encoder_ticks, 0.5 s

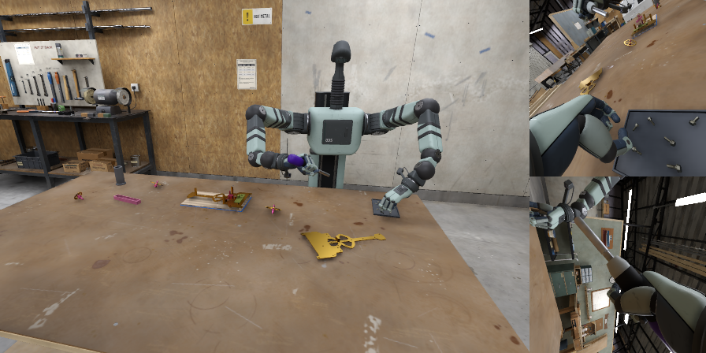R joints 115 39 18 82 -62 -6 -96, 639 -165 196, 76 47 -44, -2 69 72, 0, tips 30 55 86, 17 30 59, 4 30 59, -8 26 55. L joints 118 22 14 84 -23 -31 -54, 542 130 23, -19 -18 -96, -53 85 -5, 5, tips 14 -27 91, 15 -52 91, 6 -36 62, -8 -34 55. Torso joints 606. Base. Camera 1568 -277 526, -94 -6 -34, -6 100 0
3355,2488,2252,2983,1338,1981,952,0,30,55,86,17,30,59,4,30,59,-8,26,55,3390,2298,2204,3008,1781,1698,1435,5,14,-27,91,15,-52,91,6,-36,62,-8,-34,55,606,0,0,2048

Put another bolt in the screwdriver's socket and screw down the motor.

3361,2489,2249,2989,1341,1981,952,0,29,62,80,18,37,45,5,37,47,-9,36,39,3390,2297,2202,3023,1781,1713,1430,5,15,-27,91,14,-52,92,5,-36,62,-8,-34,54,606,0,0,2048
